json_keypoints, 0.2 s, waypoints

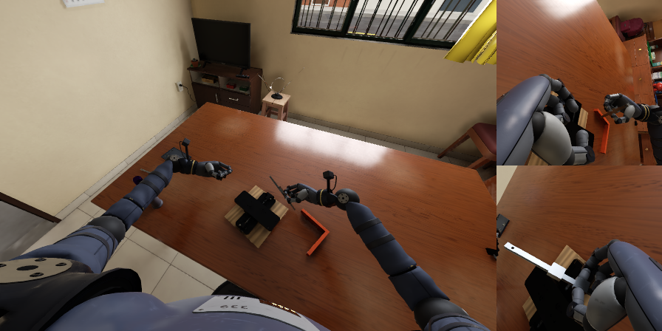R 477 -74 100, -31 87 -39, 89 12 -43, 2, tips 18 35 106, 18 60 107, 6 45 63, -10 43 56, -22 42 51. L 512 157 155, -42 -91 1, -78 37 50, 16, tips 17 -25 106, 17 -68 107, 6 -44 74, -10 -40 66, -21 -39 59. Base. Head 9 50. Camera 126 12 699, 63 10 -77, 16 -99 0
{"right": {"points": [514.3, -178.6, 146.9, 467.5, -75.8, 105.0, 487.4, -73.1, 95.3], "thumb": [18.4, 35.1, 105.6], "index": [18.2, 60.0, 106.8], "middle": [6.1, 44.8, 62.9], "ring": [-10.1, 43.2, 55.8], "little": [-21.8, 42.0, 50.6]}, "left": {"points": [562.7, 266.2, 154.5, 497.9, 164.0, 164.4, 526.2, 150.7, 146.5], "thumb": [16.9, -25.0, 106.0], "index": [17.1, -68.2, 107.3], "middle": [6.3, -43.8, 73.9], "ring": [-9.8, -40.0, 65.9], "little": [-20.9, -39.4, 59.5]}, "base": [0.0, 0.0, 0.000], "head": [0.163, 0.873]}

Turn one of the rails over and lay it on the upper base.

{"right": {"points": [522.4, -152.5, 159.2, 455.9, -67.6, 105.5, 473.2, -61.6, 97.3], "thumb": [19.7, 46.1, 99.7], "index": [20.2, 50.0, 101.8], "middle": [6.2, 44.6, 62.7], "ring": [-10.7, 42.6, 55.6], "little": [-21.4, 42.0, 50.5]}, "left": {"points": [562.7, 266.4, 154.8, 497.9, 164.3, 164.7, 526.1, 151.0, 146.8], "index": [17.1, -68.1, 107.3], "middle": [6.3, -43.8, 74.0], "ring": [-9.9, -40.1, 65.2], "little": [-20.6, -39.4, 59.6]}, "base": [0.3, 0.0, 0.001], "head": [0.161, 0.873]}
